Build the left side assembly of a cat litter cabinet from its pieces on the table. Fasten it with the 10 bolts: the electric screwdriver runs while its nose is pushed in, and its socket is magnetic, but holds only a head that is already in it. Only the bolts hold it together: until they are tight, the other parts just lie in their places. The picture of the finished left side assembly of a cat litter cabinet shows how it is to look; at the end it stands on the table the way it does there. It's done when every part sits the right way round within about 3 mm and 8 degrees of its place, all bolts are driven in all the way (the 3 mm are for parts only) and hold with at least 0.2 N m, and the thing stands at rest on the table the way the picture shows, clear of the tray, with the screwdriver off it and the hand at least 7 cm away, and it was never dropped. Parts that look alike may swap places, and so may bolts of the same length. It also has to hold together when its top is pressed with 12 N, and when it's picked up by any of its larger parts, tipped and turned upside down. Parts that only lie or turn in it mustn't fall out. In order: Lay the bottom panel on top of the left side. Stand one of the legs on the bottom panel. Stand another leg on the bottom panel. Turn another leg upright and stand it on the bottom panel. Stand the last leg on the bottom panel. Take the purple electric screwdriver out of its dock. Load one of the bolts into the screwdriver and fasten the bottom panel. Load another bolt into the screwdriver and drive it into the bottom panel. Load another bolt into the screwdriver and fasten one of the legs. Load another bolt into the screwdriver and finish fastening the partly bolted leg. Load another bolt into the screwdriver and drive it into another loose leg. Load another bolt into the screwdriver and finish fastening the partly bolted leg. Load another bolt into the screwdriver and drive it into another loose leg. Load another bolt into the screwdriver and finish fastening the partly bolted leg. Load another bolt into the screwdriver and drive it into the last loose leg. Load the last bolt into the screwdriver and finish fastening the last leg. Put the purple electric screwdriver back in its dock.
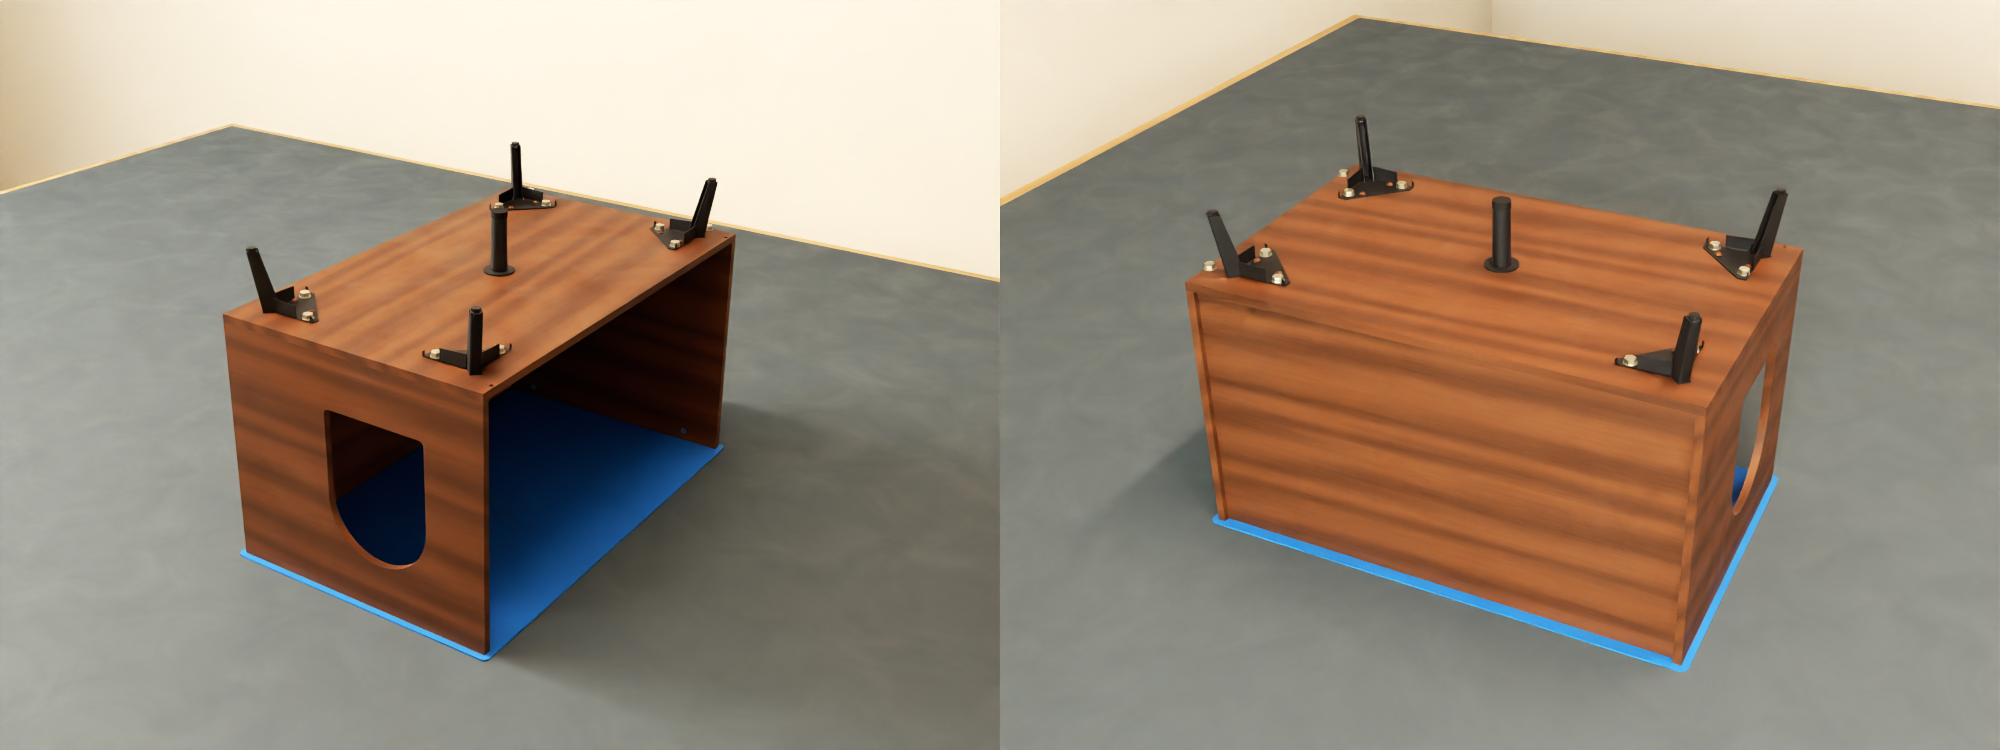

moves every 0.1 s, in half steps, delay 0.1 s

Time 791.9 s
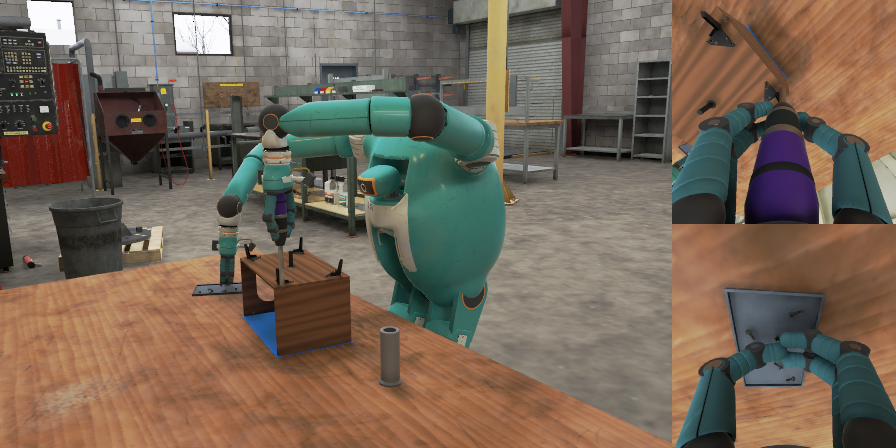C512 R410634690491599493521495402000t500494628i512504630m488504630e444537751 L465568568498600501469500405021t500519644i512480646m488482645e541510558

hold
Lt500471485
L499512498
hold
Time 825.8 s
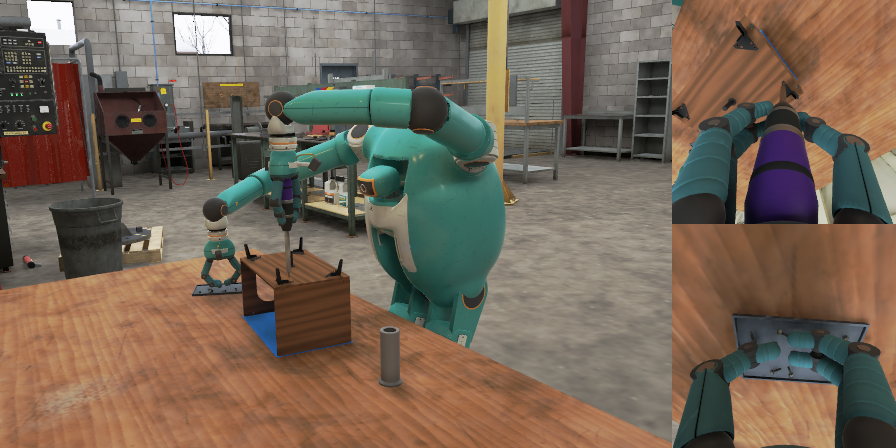C512 R409634686503600503402503479007t500488629i512511630m488511630e447559746 L468562576498600500468500405021t500519644i512481646m488482646e542506558

hold
hold
hold
hold
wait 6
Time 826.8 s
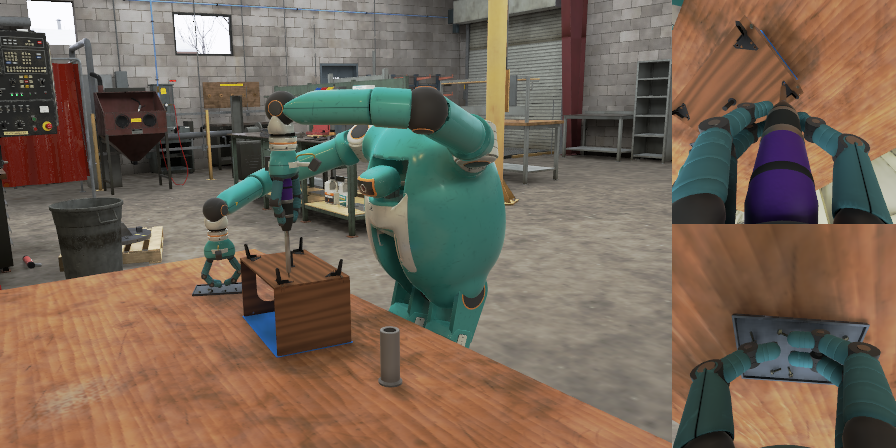C512 R409634686503600503402503479007t500488629i512511630m488511630e447559746 L468562576498600500468500405021t500519644i512481646m488482646e542506558

hold
hold
hold
hold
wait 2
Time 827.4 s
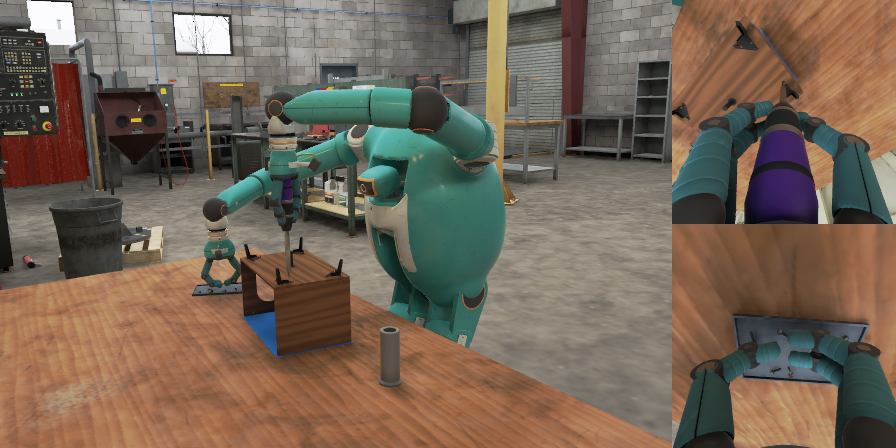C512 R409634686503600503402503479007t500488629i512511630m488511630e447559746 L468562576498600500468500405021t500519644i512481646m488482646e542506558

hold
hold
hold
hold
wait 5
